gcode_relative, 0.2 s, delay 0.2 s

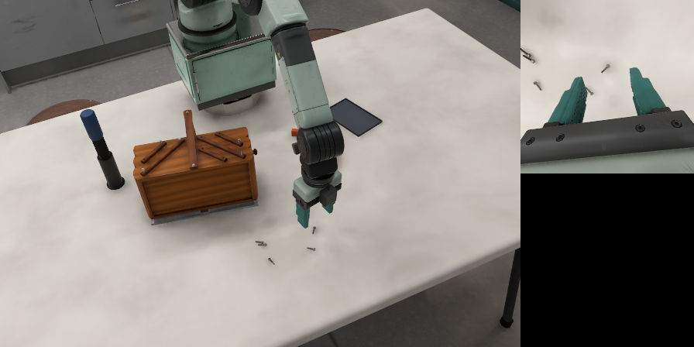R 592 -3 62, -6 -1 -100, -21 98 0, 60. Camera 1240 -337 920, -67 22 -70, 39 92 -8

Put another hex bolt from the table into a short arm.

G91 G1 X-3.5 Y-0.2 Z-0.7 A-2.6 B4.9 C13.6 S27.6
